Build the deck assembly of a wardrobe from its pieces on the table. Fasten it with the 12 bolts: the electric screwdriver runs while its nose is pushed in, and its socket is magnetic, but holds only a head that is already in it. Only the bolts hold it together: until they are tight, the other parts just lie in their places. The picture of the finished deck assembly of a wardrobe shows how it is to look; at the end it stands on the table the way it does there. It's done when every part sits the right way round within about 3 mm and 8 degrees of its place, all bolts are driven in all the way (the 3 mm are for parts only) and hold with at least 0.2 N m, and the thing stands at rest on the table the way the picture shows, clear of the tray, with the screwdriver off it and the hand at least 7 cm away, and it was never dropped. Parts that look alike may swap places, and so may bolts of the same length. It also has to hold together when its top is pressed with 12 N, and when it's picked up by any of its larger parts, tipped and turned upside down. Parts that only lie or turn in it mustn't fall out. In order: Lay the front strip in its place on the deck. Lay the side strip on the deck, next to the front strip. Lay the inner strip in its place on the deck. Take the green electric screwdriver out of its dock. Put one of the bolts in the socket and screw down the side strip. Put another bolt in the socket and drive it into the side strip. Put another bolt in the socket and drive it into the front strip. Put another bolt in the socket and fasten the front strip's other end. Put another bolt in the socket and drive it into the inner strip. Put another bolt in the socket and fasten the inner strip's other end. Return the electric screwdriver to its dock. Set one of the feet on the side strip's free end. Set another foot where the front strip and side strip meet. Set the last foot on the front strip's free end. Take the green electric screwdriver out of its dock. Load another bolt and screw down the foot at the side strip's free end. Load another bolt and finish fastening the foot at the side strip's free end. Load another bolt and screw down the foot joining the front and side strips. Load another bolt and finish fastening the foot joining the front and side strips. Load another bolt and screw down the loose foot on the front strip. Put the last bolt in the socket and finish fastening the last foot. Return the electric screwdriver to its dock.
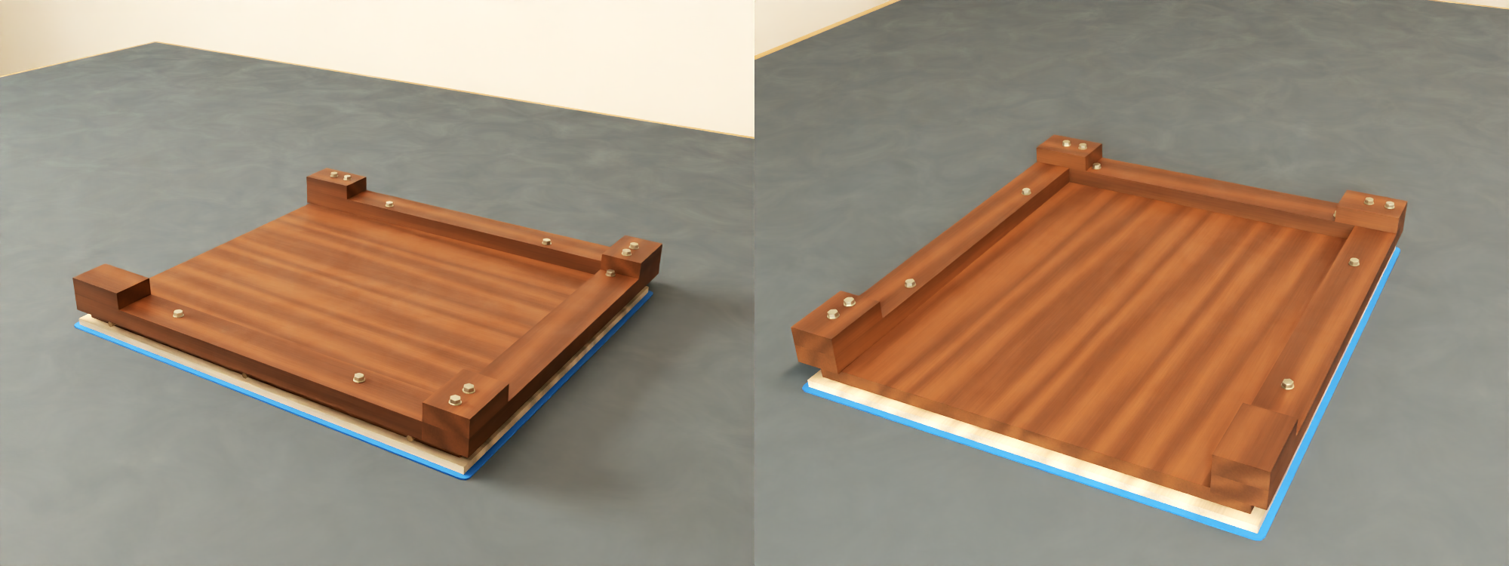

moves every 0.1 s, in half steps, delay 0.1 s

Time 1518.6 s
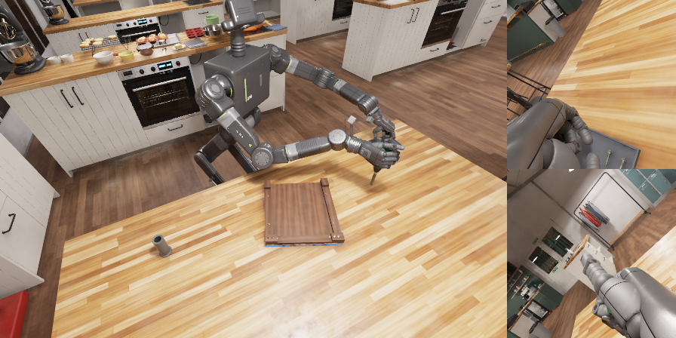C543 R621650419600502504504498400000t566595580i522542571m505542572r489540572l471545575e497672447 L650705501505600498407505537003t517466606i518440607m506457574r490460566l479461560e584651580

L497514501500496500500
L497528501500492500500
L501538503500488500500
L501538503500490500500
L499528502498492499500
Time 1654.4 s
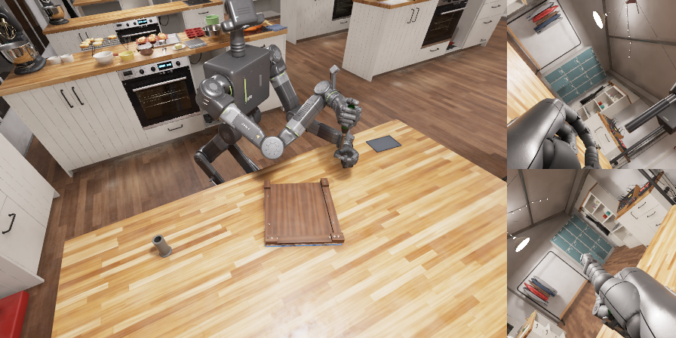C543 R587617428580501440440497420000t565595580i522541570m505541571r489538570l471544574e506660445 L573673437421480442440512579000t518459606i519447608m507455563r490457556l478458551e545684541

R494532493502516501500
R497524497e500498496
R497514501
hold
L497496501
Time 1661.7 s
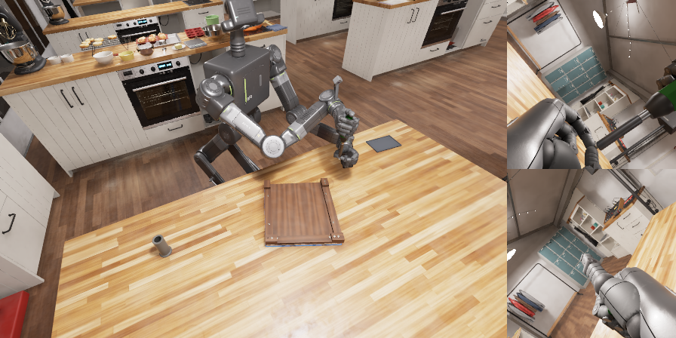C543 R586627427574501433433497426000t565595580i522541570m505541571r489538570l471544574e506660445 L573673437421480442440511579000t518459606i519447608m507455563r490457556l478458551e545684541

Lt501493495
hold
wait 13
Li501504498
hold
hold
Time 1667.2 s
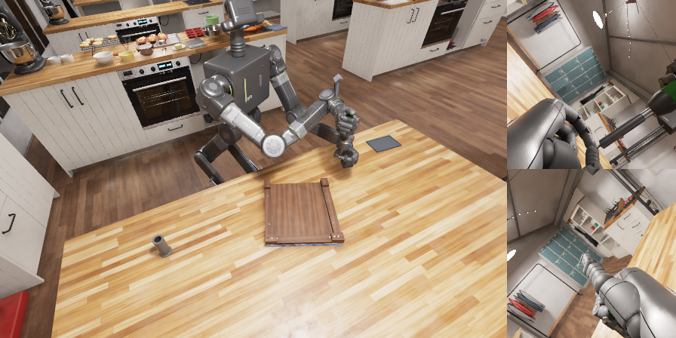C543 R586625427574501433433497426000t565595580i522541570m505541571r489538570l471544574e507659445 L573672436421480442440512579000t519459606i520447608m507455563r490457556l478458551e545684541

hold
hold
hold
hold
hold
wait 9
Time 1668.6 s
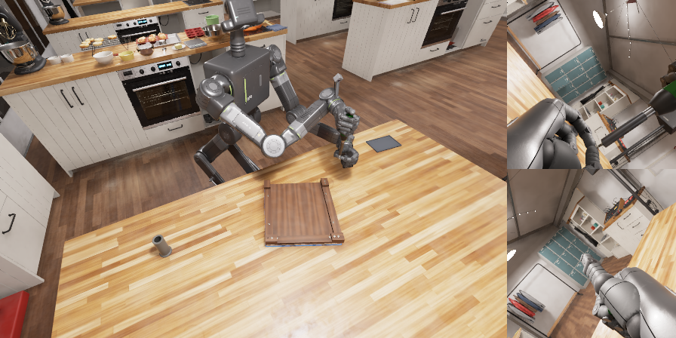C543 R586625427574501433433497426000t565595580i522541570m505541571r489538570l471544574e507659445 L573673437421480442440511579000t519459606i520446608m507455563r490457556l478458551e545684541

hold
hold
hold
hold
hold
hold
hold
hold
hold
hold
hold
hold
hold
hold
hold
hold
hold
hold
hold
hold
hold
hold
hold
hold
hold
hold
Lt500493495
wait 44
Lt500496498i500503499
Lt500499500i500501500
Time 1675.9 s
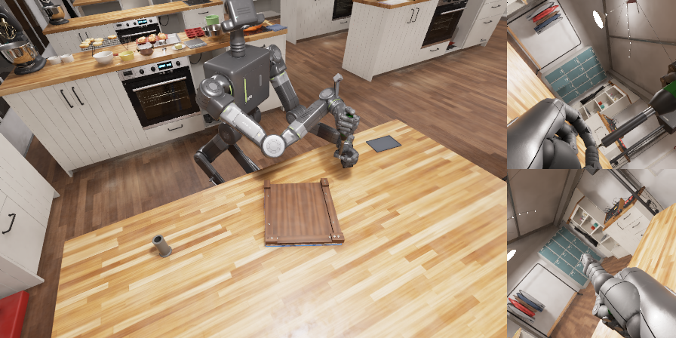C543 R586625427574501433433497426000t565595580i522541570m505541571r489538570l471544574e507659445 L573673437421480442440511579000t519459606i520447608m507455563r490457556l478458551e545684541

Lt500501500i500499500
Lt500502500i500498500
Lt500503500i500497500
Lt500503500i500496500
Lt499506500i499494500m500501504r500502502l500501501
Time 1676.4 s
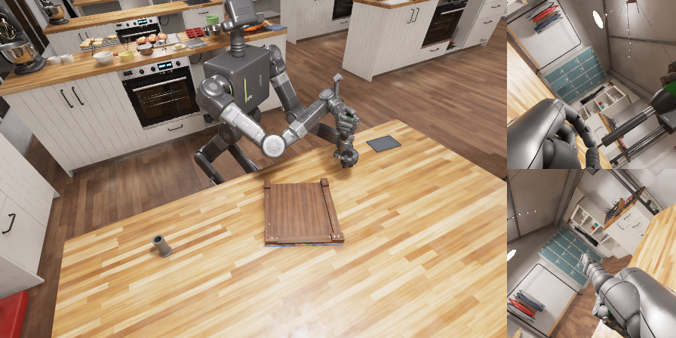C543 R586625427574501433433497426000t565595580i522541570m505541571r489538570l471544574e507659445 L573673437421480442440511579000t519461606i519444608m507455563r490457556l478458551e545684541

Lm500501507r500501504l501502505
Lt499504500m500502507l500501503
Lm499500506r500501507l501501505
L499498502m499500504r500501505l500501504
R497496501 L501500503m500499503r500501504
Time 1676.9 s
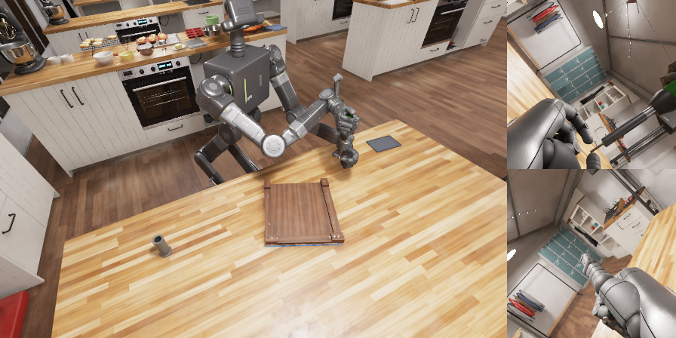C543 R586625427574501433433497426000t565595580i522541570m505541571r489538570l471544574e507659445 L573673437421480442440511579004t518467606i518439608m506457571r490459563l479460556e545684541

R497494501 L506500507r500500502
R497490501 L514500513m500500501l500500501
R495484497502498501500 L522494519504500500500m500500501
R490474489504496502500 L525482527510500502500
R478464472506492501500e485492467 L522460530520500505500
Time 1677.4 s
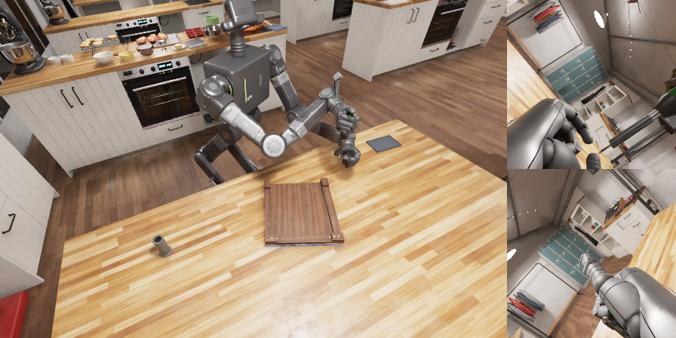C543 R586623427575502434434498425000t565595580i522541570m505541571r489538570l471544574e507658444 L576673439421481442440510579004t518467606i518439608m506457574r490459566l478461559e547684542

R463456450509484500500 L512436532528500506500e554490573
R448452432512476499500 L501420527534500507500e576474583
R438448419515472500500 L490414522535498505500
R433450416513472500500 L480422511533500500500
R430456417509478500500e440526464 L466434493525500489500
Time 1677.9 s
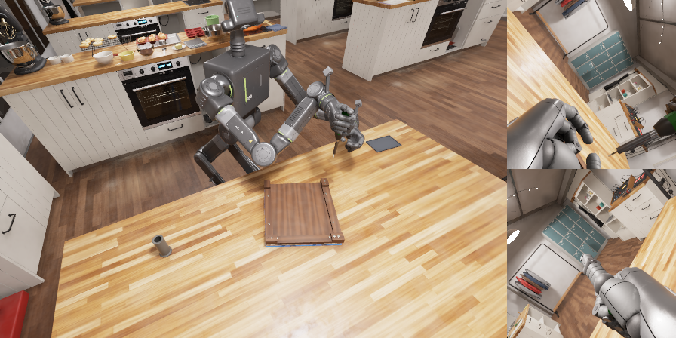C543 R577613413584507447447505416000t565595580i522541570m505541571r489538570l471544574e498658432 L578658445422492438439488578004t518467606i518439608m506457574r490459566l478461559e560680557

R427472425501488503500e449546496 L453452474514502480500
R424490430493500506500e448554507 L437466456505504469500
R418504434484510506500 L430474446500506462500
R415516437478516505500 L426478440499508460500
R411520435475520506500 L425478437499506460500
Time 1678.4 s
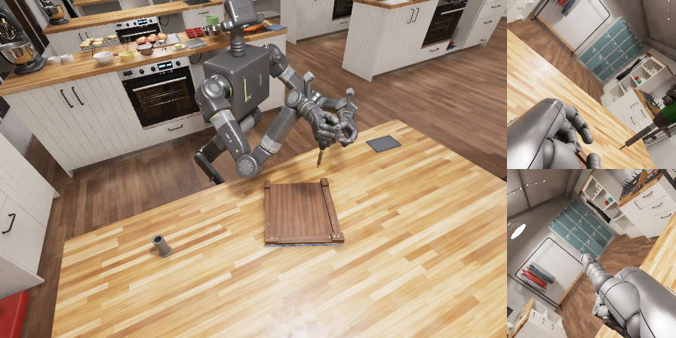C543 R559610396587507450450500413000t565595580i522541570m505541571r489538570l471544574e484667428 L565649437421515440439495579004t518467606i518439608m506457574r490459566l478461559e568672556

R410520437475520506500 L425478437499506460500
R409520439477520507500 L423478438497506459500
R413524440478520505500 L425478439497506459500
R420532444483516503500e394506482 L429482443500504462500
R426548446 L437492449502504468500
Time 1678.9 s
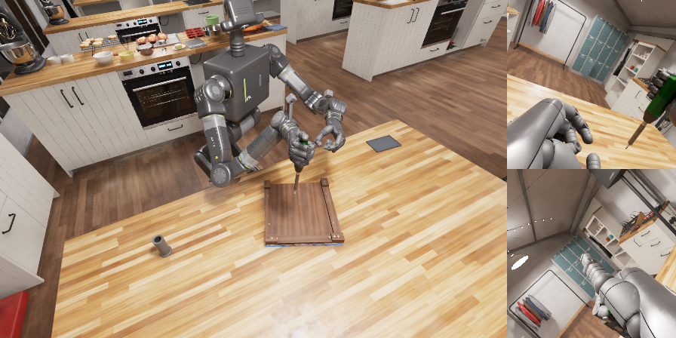C543 R537616380577500437438481424000t565596580i522541570m505541571r489538570l471544574e460672421 L547645421427539444445516582004t518467606i518439608m506457574r490459566l478461559e568666541

R431562453501500498500 L454512461507502479500
R440574459509494495500 L476538471514498493500
R442580463513492495500 L499562484521492507500
R444586463516490494500 L510576492525490518500e488510497
R444586463516490494500 L513572495521490521500
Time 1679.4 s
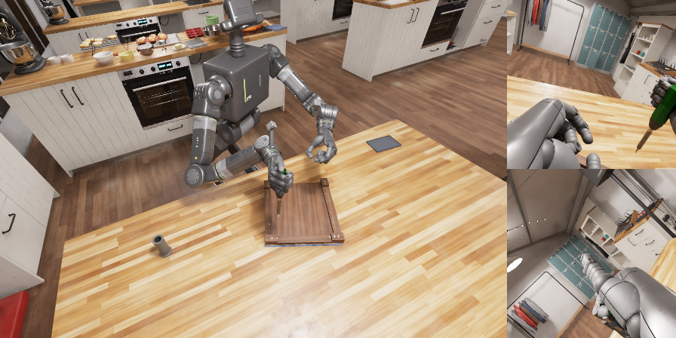C543 R522633368579499438439486422000t565596580i522541570m505541571r489538570l471544574e433673422 L540654413432551448446512583004t518467606i518439608m506457574r490459566l478461559e565663531

R447586467516490494500 L512556497517492516500
R453578472513492495500 L507534499510496511500
R465568484510494498500 L504512502
R479552493505496498500
R492534498
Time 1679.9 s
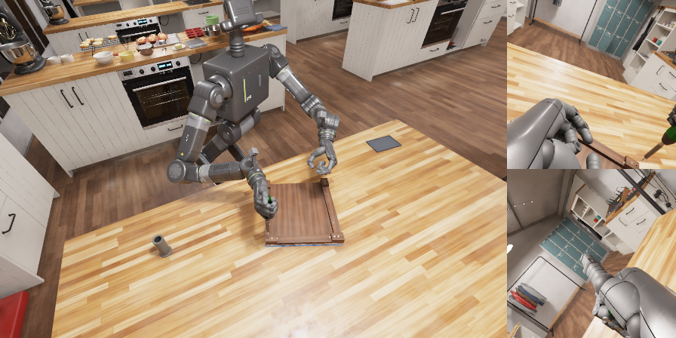C543 R511653361583501444444497417000t565596580i522541570m505541571r489538570l471544574e415672429 L542664412428549451442497581004t518467606i518439608m506457574r490459566l478461559e563665531

R499520502502500501500
hold
hold
hold
hold
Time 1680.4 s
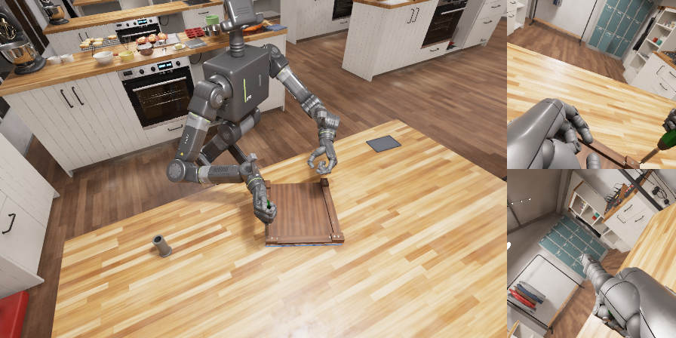C543 R511657361583502445445498417000t565596580i522541570m505541571r489538570l471544574e413673431 L542664412428549450442497581004t518467606i518439608m506457574r490459566l478461559e563665531

hold
hold
hold
hold
hold
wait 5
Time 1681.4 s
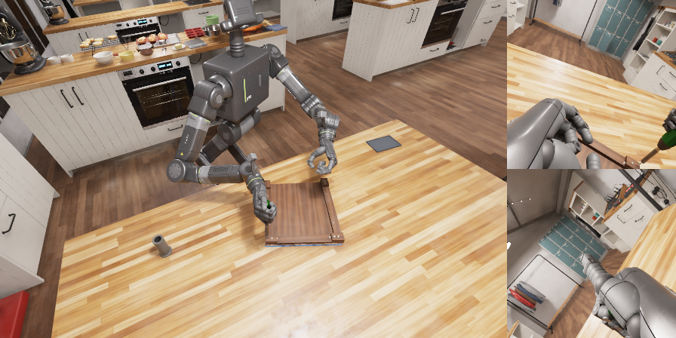C543 R511657361583502445445497417000t565596580i522541570m505541571r489538570l471544574e413673431 L542664412428549450442497581004t518467606i518439608m506457574r490459566l478461559e563665531

hold
hold
hold
hold
hold
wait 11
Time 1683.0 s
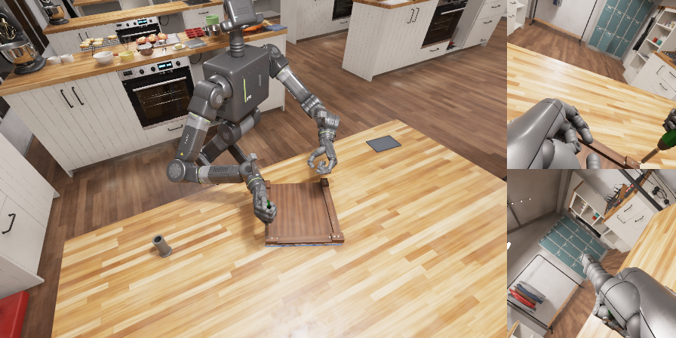C543 R511657361583502445445497417000t565596580i522541570m505541571r489538570l471544574e413673431 L542664412428549450442497581004t518467606i518439608m506457574r490459566l478461559e563665531

hold
hold
hold
hold
hold
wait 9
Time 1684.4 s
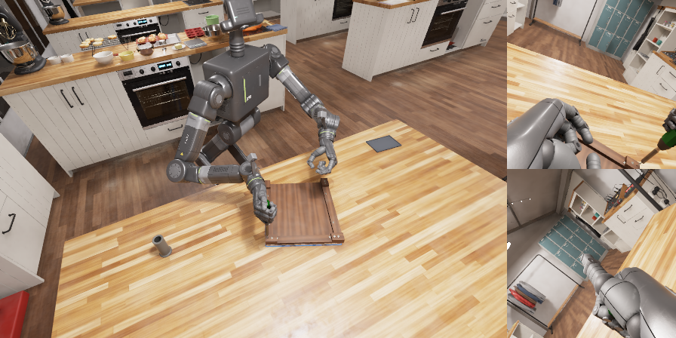C543 R511657361583502445445497417000t565596580i522541570m505541571r489538570l471544574e413673431 L542664412428549450442497581004t518467606i518439608m506457574r490459566l478461559e563665531

hold
hold
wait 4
R502498501
hold
R501500503
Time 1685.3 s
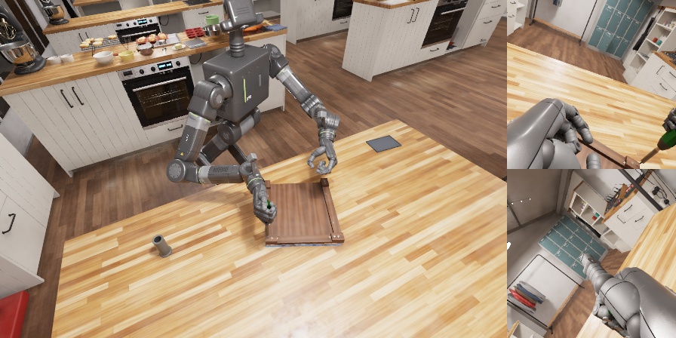C543 R511657361583502445445497417000t565596580i522541570m505541571r489538570l471544574e413673431 L542664412428549450442497581004t518467606i518439608m506457574r490459566l478461559e563665531

R501502503
R501504503
R499504502
R498504504
R498504504
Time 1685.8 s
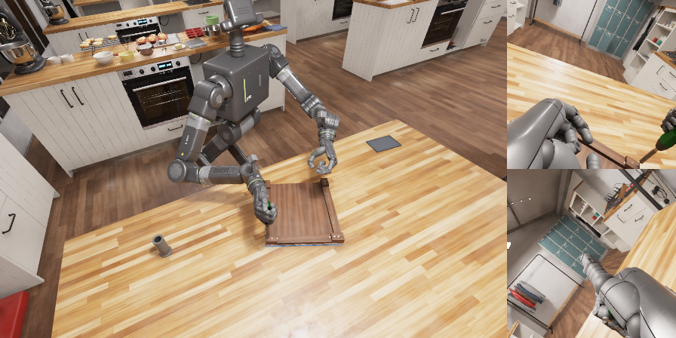C543 R511658361583502445445497417000t565596580i522541570m505541571r489538570l471544574e414673431 L542664412428549450442497581004t518467606i518439608m506457574r490459566l478461559e563665531

R501504503
R501506503
R499508502
R498508504
R499508502
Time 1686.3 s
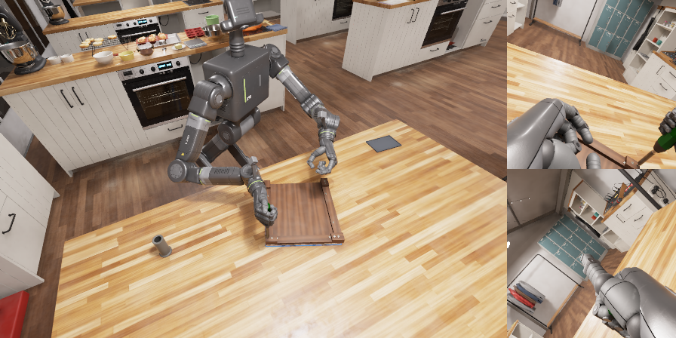C543 R511660361583502445445497417000t565596580i522541570m505541571r489538570l471544574e414674432 L542664412428549450442497581004t518467606i518439608m506457574r490459566l478461559e563665531

R501508503
R501508503
R499496502
R499494502
hold
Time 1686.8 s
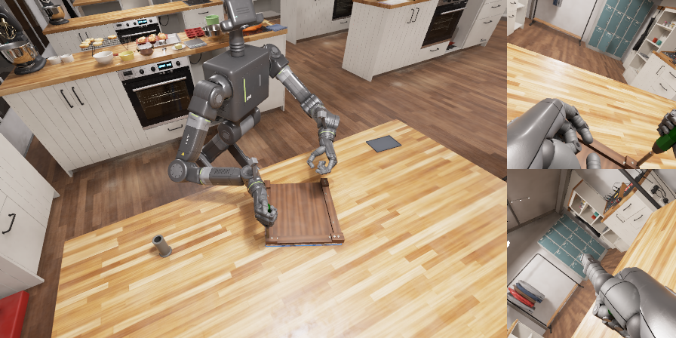C543 R511661361583502445445497417000t565596580i522541570m505541571r489538570l471544574e414675433 L542664412428549450442497581004t518467606i518439608m506457574r490459566l478461559e563665531

hold
hold
hold
hold
R499498502
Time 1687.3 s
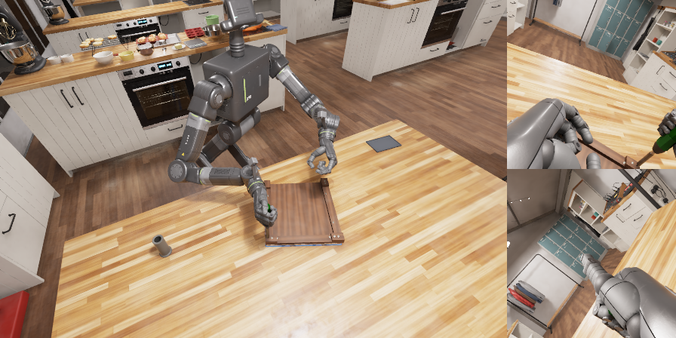C543 R511661361583502445445498417000t565596580i522541570m505541571r489538570l471544574e414675433 L542664412428549450442497581004t518467606i518439608m506457574r490459566l478461559e563665531

R499500502
R499502502
R501504503
R501506503
R499506502
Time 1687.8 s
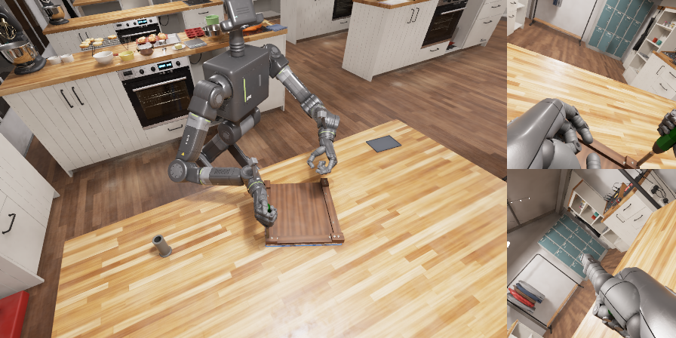C543 R511661361583502445445497417000t565596580i522541570m505541571r489538570l471544574e414675433 L542664412428549450442497581004t518467606i518439608m506457574r490459566l478461559e563665531

R499506502
hold
hold
hold
R499506502
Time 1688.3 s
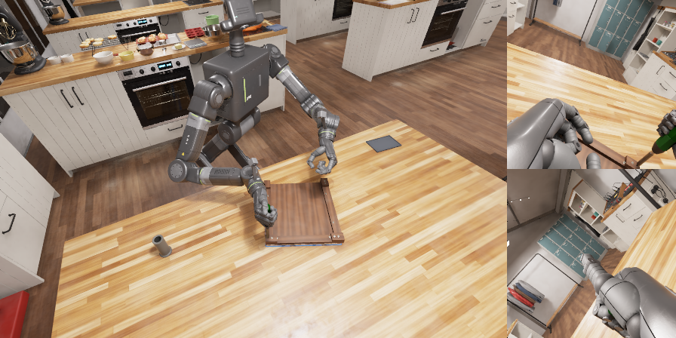C543 R511662361583502445445497417000t565596580i522541570m505541571r489538570l471544574e414675433 L542664412428549450442497581004t518467606i518439608m506457574r490459566l478461559e563665531

hold
hold
R499506502
hold
hold
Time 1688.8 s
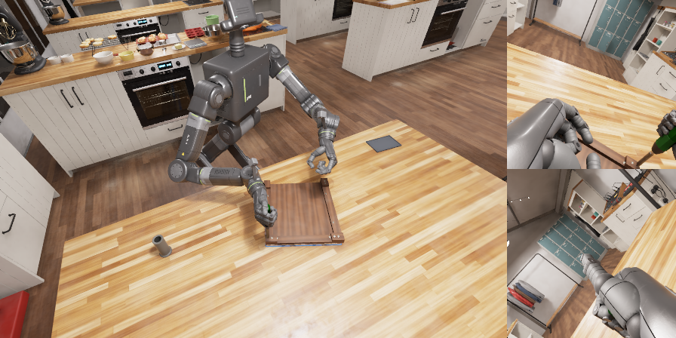C543 R511662361583502445445497417000t565596580i522541570m505541571r489538570l471544574e414675433 L542664412428549450442497581004t518467606i518439608m506457574r490459566l478461559e563665531

hold
hold
hold
hold
hold
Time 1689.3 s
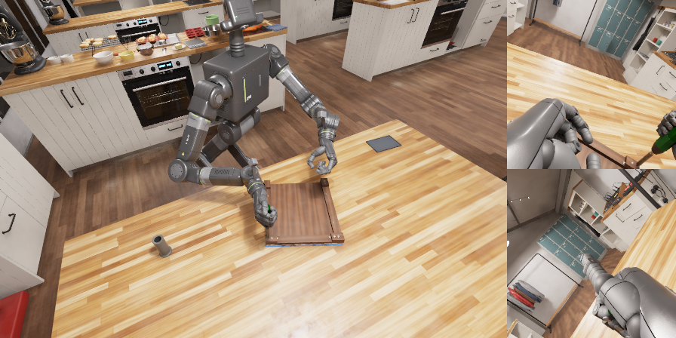C543 R511662361583502445445497417000t565596580i522541570m505541571r489538570l471544574e414675433 L542664412428549450442497581004t518467606i518439608m506457574r490459566l478461559e563665531

hold
R499506502
hold
hold
hold
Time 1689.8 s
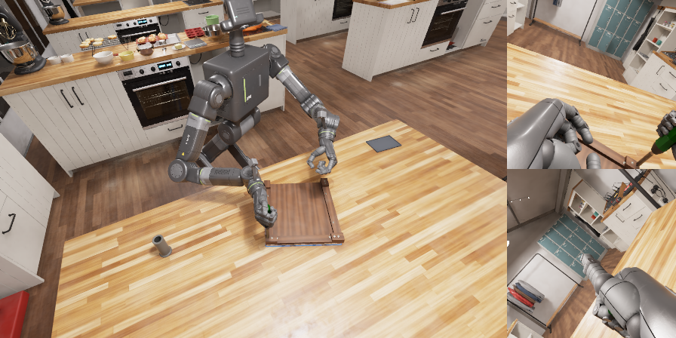C543 R511662361583502445445497417000t565596580i522541570m505541571r489538570l471544574e414675433 L542664412428549450442497581004t518467606i518439608m506457574r490459566l478461559e563665531

R499506502
hold
hold
hold
R501506503
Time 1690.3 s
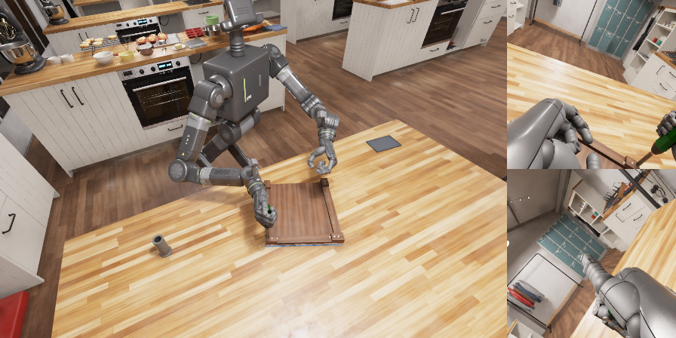C543 R511663361583502445445497417000t565596580i522541570m505541571r489538570l471544574e414675433 L542664412428549450442497581004t518467606i518439608m506457574r490459566l478461559e563665531

hold
R499506502
R499506502
hold
hold
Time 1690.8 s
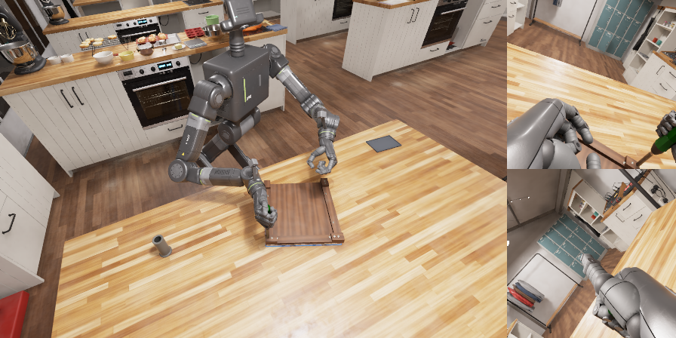C543 R511663361583502445445497417000t565595580i522541570m505541571r489538570l471544574e414675433 L542664412428549450442497581004t518467606i518439608m506457574r490459566l478461559e563665531

hold
R499506502
hold
hold
R499506502
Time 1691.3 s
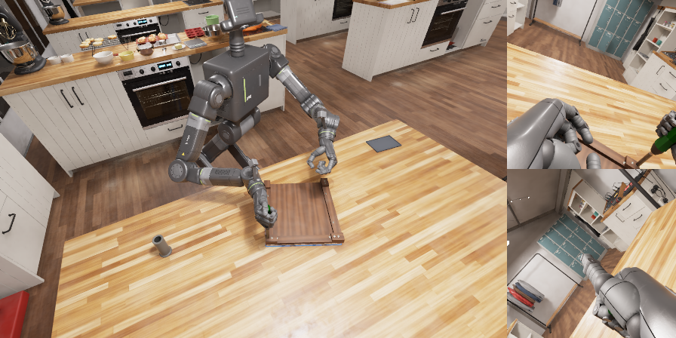C543 R511663361583502445445497417000t565595580i522541570m505541571r489538570l471544574e414675433 L542664412428549450442497581004t518467606i518439608m506457574r490459566l478461559e563665531

hold
hold
R498506504
hold
hold
